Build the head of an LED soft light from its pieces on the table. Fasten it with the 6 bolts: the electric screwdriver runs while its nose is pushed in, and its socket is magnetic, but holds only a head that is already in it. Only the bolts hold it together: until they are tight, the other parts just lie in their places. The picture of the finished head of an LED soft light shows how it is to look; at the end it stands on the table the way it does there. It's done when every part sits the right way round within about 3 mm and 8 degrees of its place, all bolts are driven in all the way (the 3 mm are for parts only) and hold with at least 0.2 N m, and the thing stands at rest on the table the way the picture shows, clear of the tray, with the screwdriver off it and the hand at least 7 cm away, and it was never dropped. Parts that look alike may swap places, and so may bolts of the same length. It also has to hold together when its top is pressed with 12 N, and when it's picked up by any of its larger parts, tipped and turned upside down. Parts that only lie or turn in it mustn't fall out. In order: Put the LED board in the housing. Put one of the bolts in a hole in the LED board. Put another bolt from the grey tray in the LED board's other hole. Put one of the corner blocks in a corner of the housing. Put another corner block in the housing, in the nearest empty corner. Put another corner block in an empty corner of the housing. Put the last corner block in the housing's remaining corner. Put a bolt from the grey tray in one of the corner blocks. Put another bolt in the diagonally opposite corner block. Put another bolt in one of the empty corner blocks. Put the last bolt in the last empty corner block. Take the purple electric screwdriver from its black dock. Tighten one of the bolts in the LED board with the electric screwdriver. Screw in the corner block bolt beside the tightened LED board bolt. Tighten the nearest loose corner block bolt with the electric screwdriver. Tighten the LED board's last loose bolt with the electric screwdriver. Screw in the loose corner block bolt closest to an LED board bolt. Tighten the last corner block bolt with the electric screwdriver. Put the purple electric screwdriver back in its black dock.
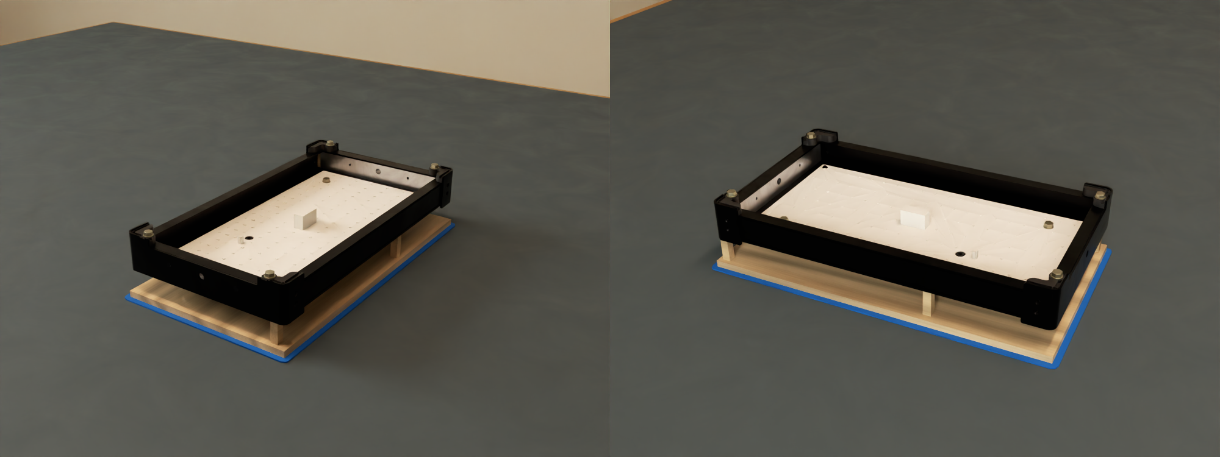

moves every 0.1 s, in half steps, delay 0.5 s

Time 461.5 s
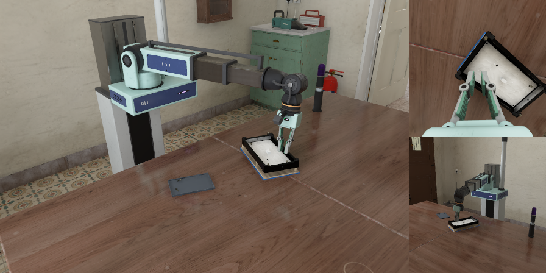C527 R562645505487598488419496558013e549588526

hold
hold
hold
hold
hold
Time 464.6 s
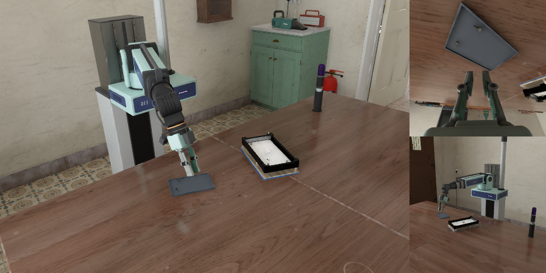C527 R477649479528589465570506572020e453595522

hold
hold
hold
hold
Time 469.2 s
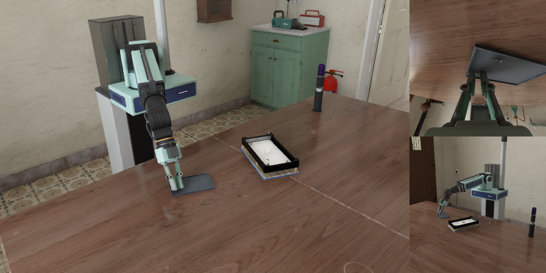C527 R467661477522586454584507554011e449606527

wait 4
R500498500
R501498497
R501500497
hold
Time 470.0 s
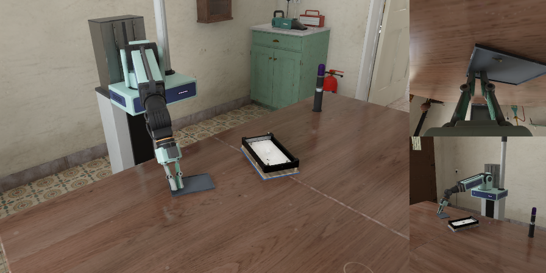C527 R467661477522586454584508554011e449606527

hold
R500502500
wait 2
R500502500
hold
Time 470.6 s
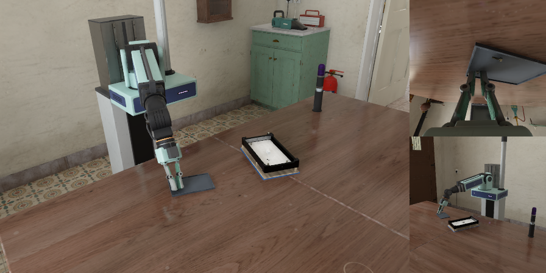C527 R467661477522586454584508554011e449606527

hold
hold
hold
hold
hold
R500502500500500500489
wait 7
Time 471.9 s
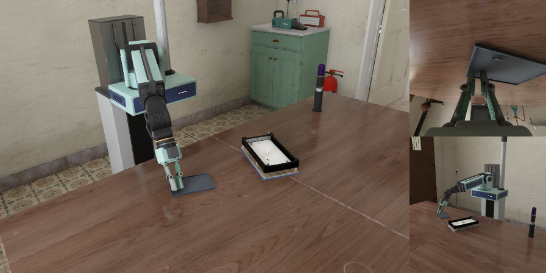C527 R467661477522586454584507554006e449606527

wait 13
R499498498500496500500
R502488499502488499500
R502480499504470498500
R504484500505446496500
R504492500506424495500
R504498500508410494500
R503500501506414495500
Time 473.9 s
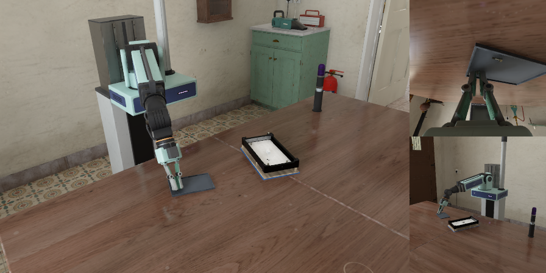C527 R467660477524586455582507557006e448606526

R503506501506432495500
R501510502504456498500
hold
hold
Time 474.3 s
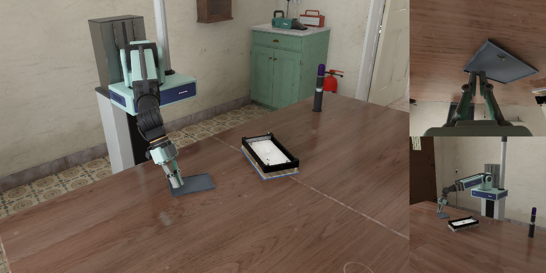C527 R468659477540587470556503583006e441604518

R500500500500498500500
hold
hold
hold
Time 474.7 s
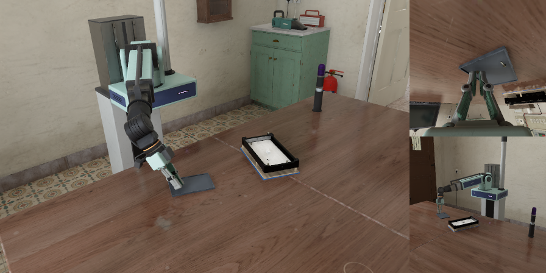C527 R468660477548586487526500596006e438605509

R500502500
R500506500
R502510499
R502510499
hold
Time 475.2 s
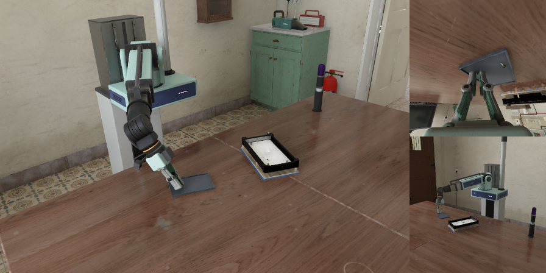C527 R468660477549586487525500597006e438605509

R500504500
R500500500
hold
hold
hold
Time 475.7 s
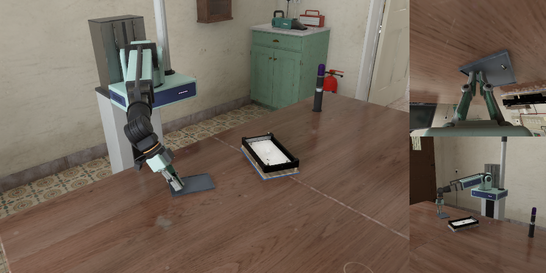C527 R468661477549586487526500597006e438606509

hold
hold
hold
R500500500500500500515
R500500500500500500508
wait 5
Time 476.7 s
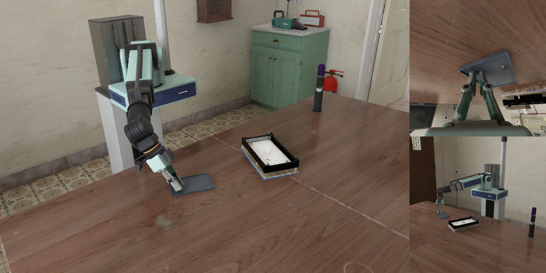C527 R468661477549586487526500597007e438606509

hold
hold
hold
hold
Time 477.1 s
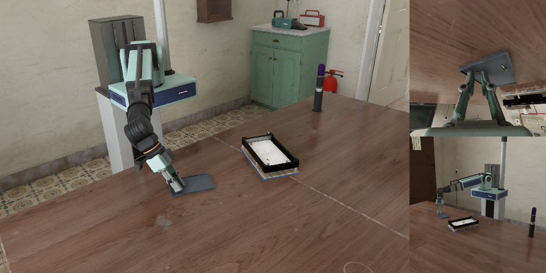C527 R468661477549586487526500597014e438606509

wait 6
R500492500
R500478500
R496462500498500492504
R492454502494500474500
R486458502489500450508
R480468505484500430500
R479482503481500423500
R482494504480500430500
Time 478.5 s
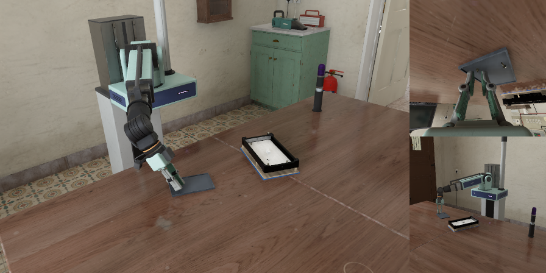C527 R468658477549586487526500597014e437604509

R486510502485502445500
R492522502492502469500
R496526500
hold
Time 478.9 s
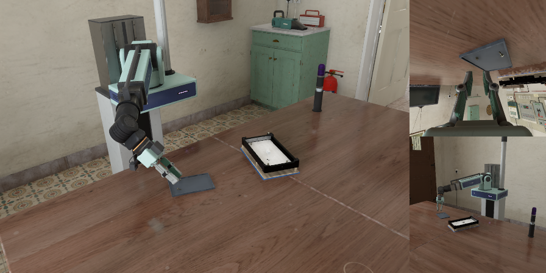C527 R466652478576562481525499597022e423610513

R500508500
hold
hold
hold
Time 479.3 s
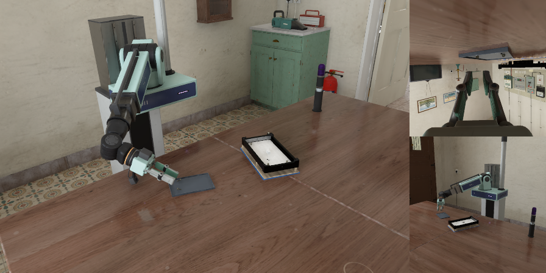C527 R464655478588541476526500597022e416622515

hold
hold
hold
hold
R500500500500500500496
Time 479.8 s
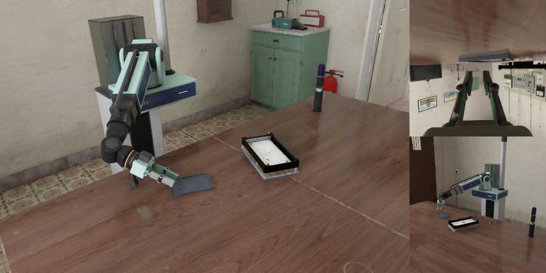C527 R464656478588541476526500597022e416623515

R500502500
R504506498500500500493
R506512499
R506514499500500500496
R504514500
R504514498
R506514499
R506512499
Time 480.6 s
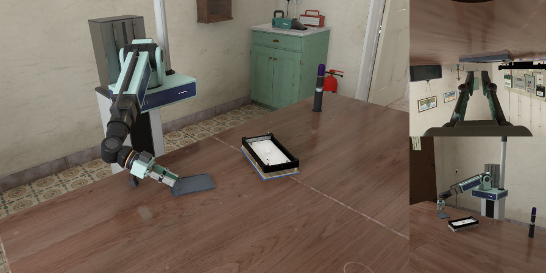C527 R464657478588541476526500597011e416624515

R504512500
R502510499500502500503
R502510499500502500503
R504508500500500500503
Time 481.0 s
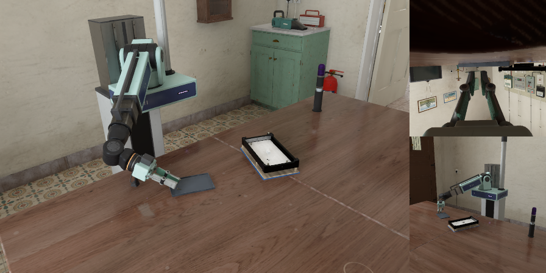C527 R465659478588541476526500597012e417626514

R504508500500500500496
R503508501
R503506501
R500500500
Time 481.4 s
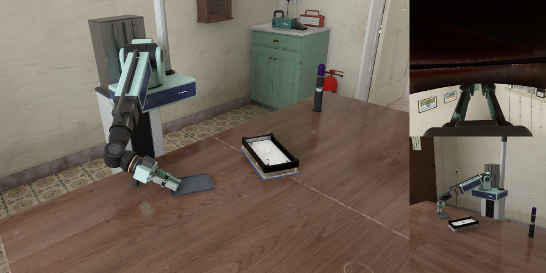C527 R466661478588541476527500596015e417628515

R500500500
hold
hold
hold
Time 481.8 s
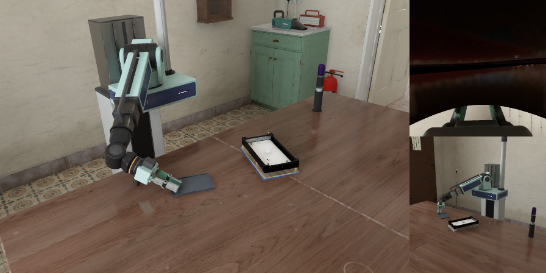C527 R466662478588540475527500596010e418629515

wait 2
R500500500500500500495
R498500501500500500495
R498500501500500500495
hold
R500500500500500500489
R500498500
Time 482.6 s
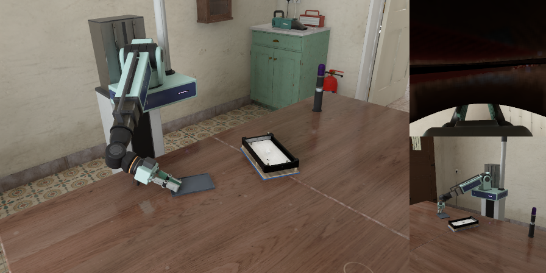C527 R466662478588541476527500596011e418628515

R500500500
hold
hold
hold
hold
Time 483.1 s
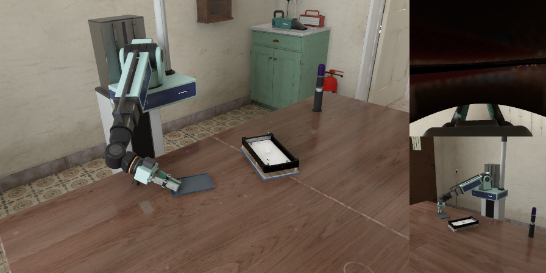C527 R466662478588541476527500596006e417628515

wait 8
R500496500
R500480500
R505462502501498502500
R528446511503496512500
R553442523506494522500
R580446537507492532500
R596454547508490540500
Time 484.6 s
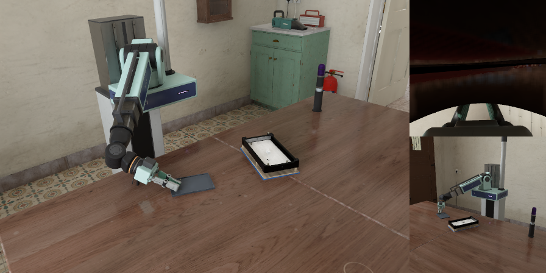C527 R466661478588541476527500596005e417627515

R607458551508490545500
R611460551509490547500
R609462552508488545500
R607464553506488546500
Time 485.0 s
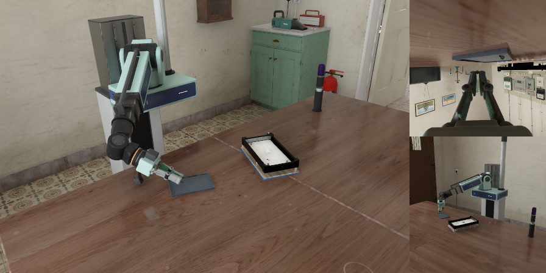C527 R472653481585548479524499597005e426615517

R604468559506488546500
R603470566506488548500
R595478578506488550500
R586484592505488551500
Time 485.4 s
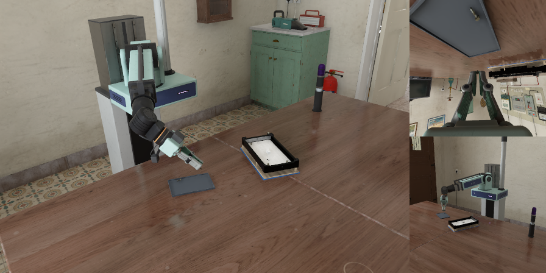C527 R493644490567573488517500599005e448599521

R575490606505488551500
R567494616504488549500
R558496621502488550500
R554498621502488550500
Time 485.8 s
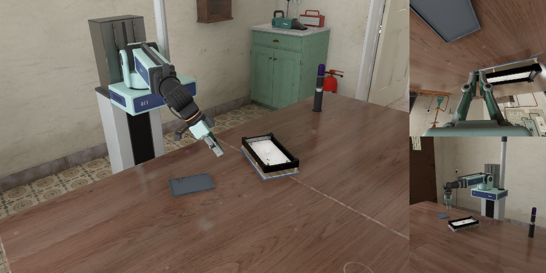C527 R511639502544590495510500600005e474587526

R553498614501488548500
R553500605499488545500
R546500591499490538500
R535504572500492531500
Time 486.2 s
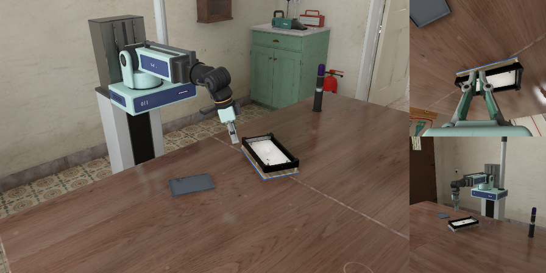C527 R523638521514599499503500600005e498582539

R520512546501496521500
R508522525502498513500
hold
R500510504
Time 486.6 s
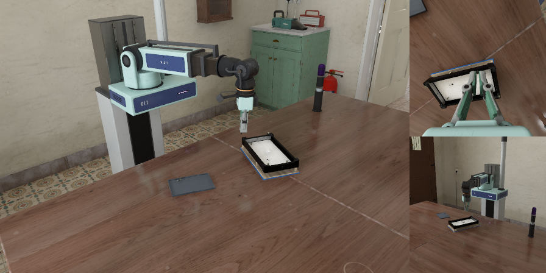C527 R531638538489599499496501600005e519582554

hold
hold
hold
hold
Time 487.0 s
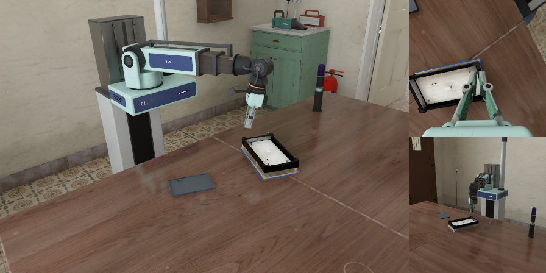C527 R535640546477597498494500600005e526585559

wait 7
R500504500
R501518497
R503530496
R503532496
R504528498
R502518499
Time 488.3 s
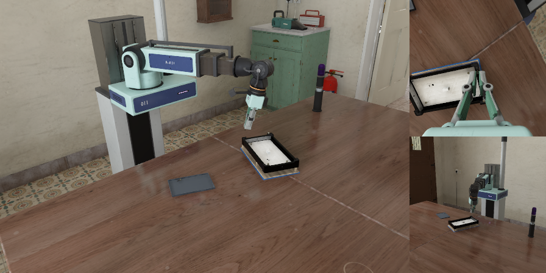C527 R535641546477597499493500600005e526585559

R502512499
hold
R500502500
hold
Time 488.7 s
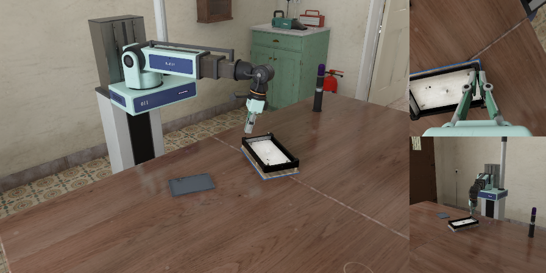C527 R535646546477597499493500600005e526589559

hold
hold
hold
hold
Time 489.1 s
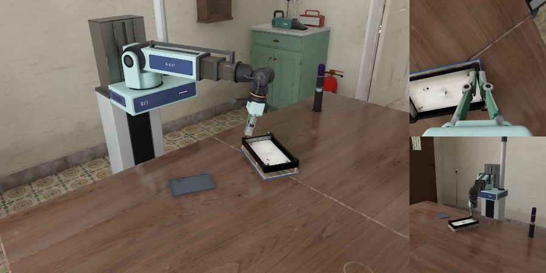C527 R535647546477597499493500600005e527590558

R500500500501500502500
R500502500500500504500
R500504500501500506500
R498506501
hold
R500504500
R500504500
R500506500
R500506500
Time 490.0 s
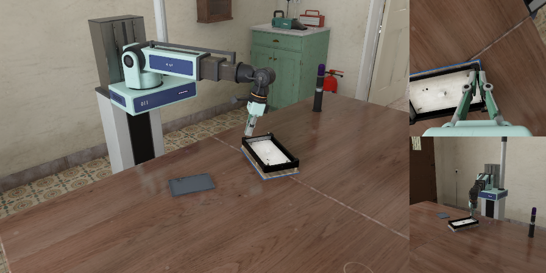C527 R535648546474597499493499600005e528591558

hold
R500504500
R500504500
R500504500498500496500
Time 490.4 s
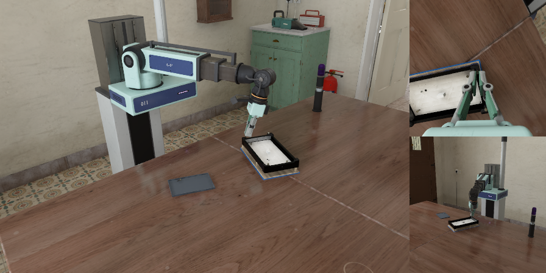C527 R535649546474597499493499600005e528592558

R498504501495500489500
R496504502493500486500
R496506502
R498506501
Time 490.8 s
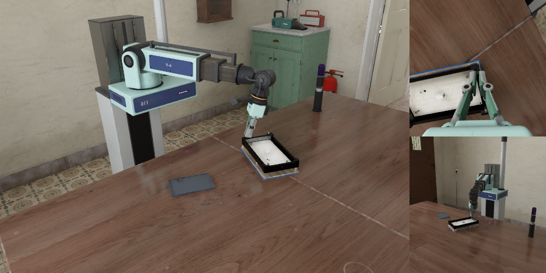C527 R535650546474597499493499600005e528592558

hold
hold
R498504501
hold
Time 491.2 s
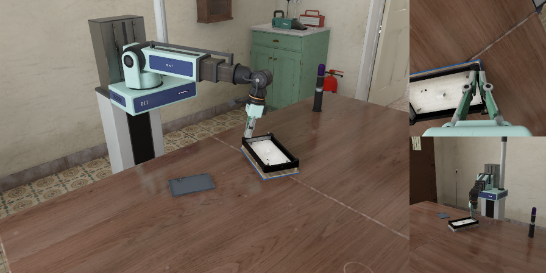C527 R535650546480598496493503600005e524592560

hold
hold
R498502501
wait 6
R498502501500500500514
R498502501500500500507
hold
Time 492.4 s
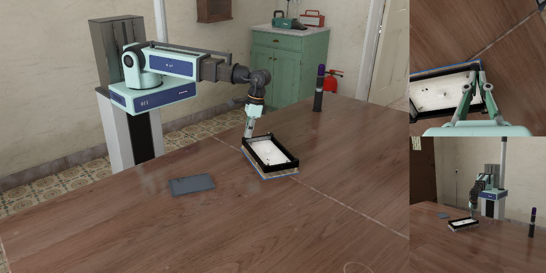C527 R535650546481598496493503600005e524592560

hold
hold
hold
hold
hold
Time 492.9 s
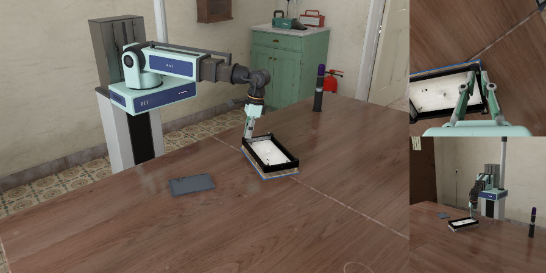C527 R534650546481598495493503600013e524592561

hold
hold
hold
hold
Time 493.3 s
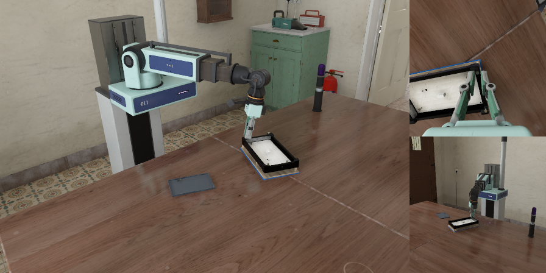C527 R535650546481598496493503600013e524592560

hold
hold
hold
hold
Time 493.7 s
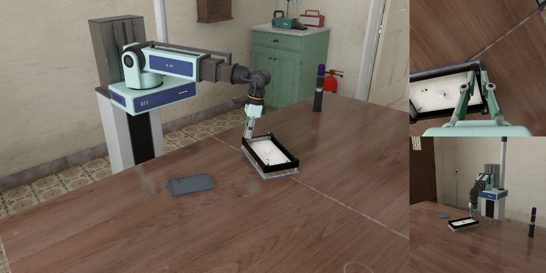C527 R535650546481598496493503600013e524592560

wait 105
R500496500
R499482498
R498468496500496500504
R489460490500482496500
R478462482498464492500
R466476470499440485500
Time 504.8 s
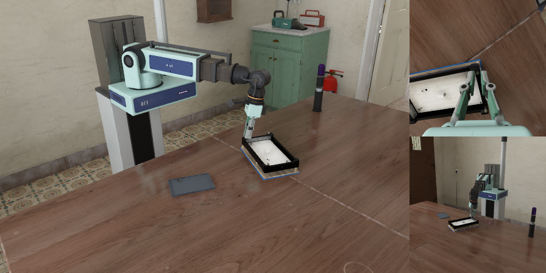C527 R535650546481598496493503600013e524592560

R459490460499420480500
R455500453503408479503
R452500452505404478504
R451500453508404480500
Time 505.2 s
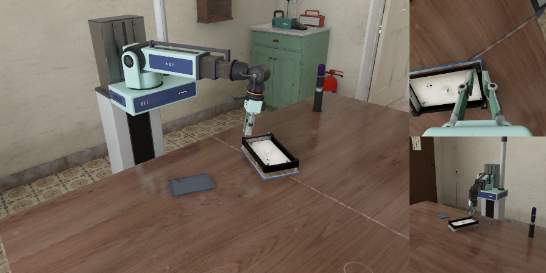C527 R533644545483598494484504599017e521587560

R445500455507402483500
R445500455506402486500
R445500455506402488500
R446500453506402490500
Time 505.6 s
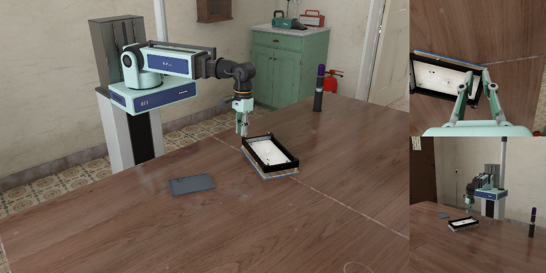C527 R524643536502600492433508574021e505585557

R446500453505402493504
R446498453505400493500
R446496453506400495500
R447496454509402496500
